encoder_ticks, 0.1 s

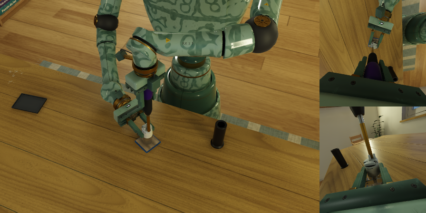R joints 17 18 -41 71 -58 35 -124, 471 -17 64, 49 86 -14, 87 -50 0, 35. L joints 89 10 -90 81 117 -105 -12, 482 -1 247, 0 -1 -100, -90 44 -1, 35. Torso joints 385. Base. Camera 1075 285 989, -60 -25 -76, -37 93 -1
2247,2257,1582,2858,1392,2450,636,35,3055,2156,1019,2967,3380,855,1915,35,385,0,0,2048

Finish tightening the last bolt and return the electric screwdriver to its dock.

2248,2256,1584,2856,1393,2450,635,33,3044,2156,1019,2964,3371,862,1909,25,385,0,0,2048
